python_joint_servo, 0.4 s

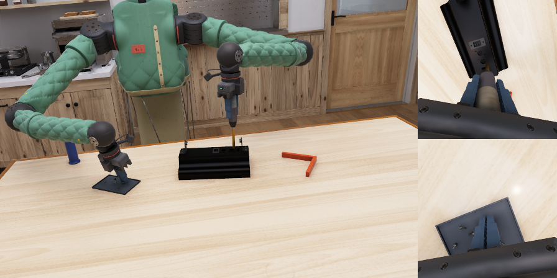R joints 57 35 -68 95 78 -92 -85, 758 -112 17, -19 16 -97, 65 76 0, 2. L joints 68 56 -65 111 -99 100 -78, 724 303 213, -1 -1 -100, -77 64 0, 31. Torso joints 663. Base. Camera 1909 113 635, -92 8 -39, 12 99 -8
right.servo_j([0.991, 0.615, -1.182, 1.651, 1.359, -1.608, -1.492])
right.gripper.move(0.002)
left.servo_j([1.194, 0.974, -1.141, 1.943, -1.722, 1.740, -1.359])
left.gripper.move(0.031)
torso.move(0.663)
base.move(0.000, 0.000, 0.000)

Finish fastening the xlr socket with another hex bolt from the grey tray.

right.servo_j([1.004, 0.621, -1.172, 1.667, 1.374, -1.627, -1.480])
right.gripper.move(0.000)
left.servo_j([1.209, 0.973, -1.133, 1.947, -1.706, 1.760, -1.353])
left.gripper.move(0.021)
